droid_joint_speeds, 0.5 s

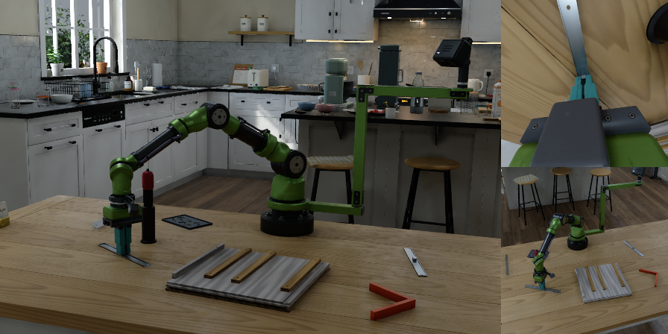R joints 40 54 -1 67 -18 69 60, 418 -352 779, 0 1 -100, -87 50 0, 7. Camera 1947 514 1327, -93 -31 -18, -31 95 2

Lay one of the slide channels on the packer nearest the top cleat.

[-0.06, -0.04, -0.10, 0.01, 0.08, 0.04, -0.08, 1.00]
